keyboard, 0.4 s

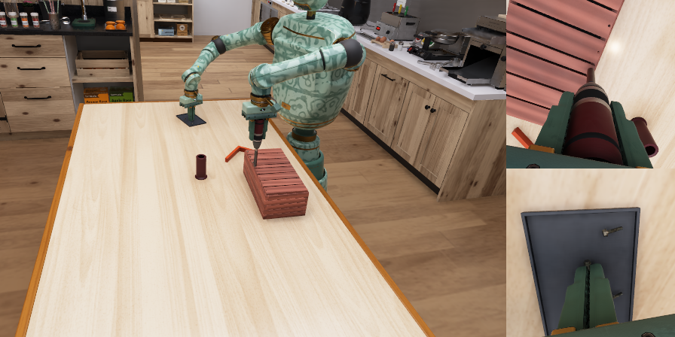R -255 799 1818, -1 100 0, -68 0 -73, 2. L 58 585 1220, 0 100 0, -93 0 -38, 33. Base. Camera 1575, 4 51 86, 100 -7 0

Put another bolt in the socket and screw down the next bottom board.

R> d2 r18 s4 z2 L> x33
